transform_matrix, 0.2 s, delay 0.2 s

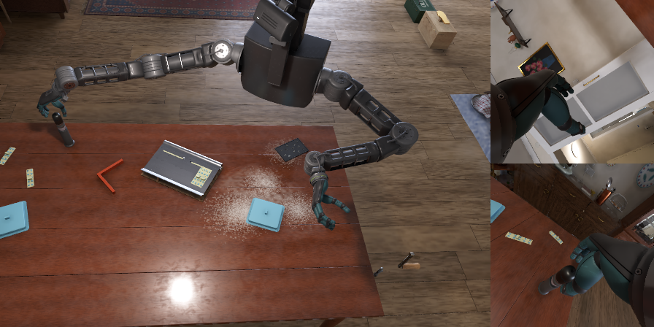R 472 -866 207, -1 -1 -100, 40 -92 1, 62, tips 15 9 125, 21 85 126, 4 85 125, -12 86 122. L 577 389 352, 42 91 0, -91 42 0, 75, tips 15 -2 125, 21 -92 126, 4 -92 125, -12 -92 122. Base. Camera 1263 215 1419, -58 -15 -80, -35 93 8
right matrix: 0.915 0.402 -0.010 0.472 0.402 -0.915 -0.012 -0.866 -0.014 0.006 -1.000 0.207; gripper: 0.062; thumb: 0.015 0.009 0.125; index: 0.021 0.085 0.126; middle: 0.004 0.085 0.125; ring: -0.012 0.086 0.122
left matrix: -0.002 -0.907 0.420 0.577 -0.003 0.420 0.907 0.389 -1.000 0.001 -0.003 0.352; gripper: 0.075; thumb: 0.015 -0.002 0.125; index: 0.021 -0.092 0.126; middle: 0.004 -0.092 0.125; ring: -0.012 -0.092 0.122
base: 0.000 0.000 0.000

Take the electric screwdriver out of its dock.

right matrix: 0.916 0.402 -0.008 0.472 0.401 -0.916 -0.013 -0.865 -0.012 0.009 -1.000 0.174; thumb: 0.015 0.008 0.125; middle: 0.004 0.086 0.125
left matrix: -0.002 -0.907 0.420 0.577 -0.003 0.420 0.907 0.390 -1.000 0.001 -0.003 0.352
